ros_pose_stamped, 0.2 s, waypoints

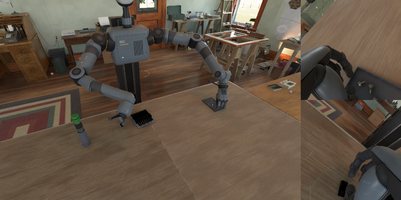R 468 -207 17, 0 0 -100, -100 0 0, 4, tips 17 32 107, 25 62 108, 6 43 73, -13 40 65. L 595 481 24, 0 -1 -100, -87 49 0, 5, tips 17 -31 108, 25 -61 109, 6 -44 75, -13 -40 67. Base. Camera 1181 -288 722, -74 30 -60, 38 92 -2
right_pose: {position: {x: 0.4685, y: -0.2071, z: 0.0175}, orientation: {x: 0.709, y: -0.705, z: -0.001, w: 0.001}}
right_gripper: {position: 0.0045}
right_thumb: {thumb_x: 0.0174, thumb_y: 0.0315, thumb_z: 0.1072}
right_index: {index_x: 0.0253, index_y: 0.0617, index_z: 0.1083}
right_middle: {middle_x: 0.0056, middle_y: 0.0433, middle_z: 0.0727}
right_ring: {ring_x: -0.0132, ring_y: 0.0403, ring_z: 0.0646}
left_pose: {position: {x: 0.5949, y: 0.4805, z: 0.0237}, orientation: {x: 0.504, y: -0.864, z: 0.002, w: 0.002}}
left_gripper: {position: 0.0047}
left_thumb: {thumb_x: 0.0171, thumb_y: -0.0314, thumb_z: 0.1076}
left_index: {index_x: 0.0252, index_y: -0.0613, index_z: 0.1090}
left_middle: {middle_x: 0.0056, middle_y: -0.0440, middle_z: 0.0749}
left_ring: {ring_x: -0.0131, ring_y: -0.0404, ring_z: 0.0668}
base: {forward: 0.0000, left: 0.0000, turn_left: 0.000}

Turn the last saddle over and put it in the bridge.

right_pose: {position: {x: 0.4677, y: -0.2106, z: 0.0133}, orientation: {x: 0.718, y: -0.696, z: -0.002, w: 0.001}}
right_gripper: {position: 0.0079}
right_thumb: {thumb_x: 0.0171, thumb_y: 0.0292, thumb_z: 0.1081}
right_index: {index_x: 0.0253, index_y: 0.0635, index_z: 0.1091}
right_middle: {middle_x: 0.0056, middle_y: 0.0435, middle_z: 0.0751}
right_ring: {ring_x: -0.0132, ring_y: 0.0405, ring_z: 0.0669}
left_pose: {position: {x: 0.5950, y: 0.4805, z: 0.0236}, orientation: {x: 0.504, y: -0.864, z: 0.002, w: 0.002}}
left_gripper: {position: 0.0044}
left_thumb: {thumb_x: 0.0172, thumb_y: -0.0315, thumb_z: 0.1076}
left_index: {index_x: 0.0250, index_y: -0.0608, index_z: 0.1092}
left_middle: {middle_x: 0.0056, middle_y: -0.0441, middle_z: 0.0750}
left_ring: {ring_x: -0.0132, ring_y: -0.0404, ring_z: 0.0669}
base: {forward: 0.0001, left: -0.0001, turn_left: 0.000}
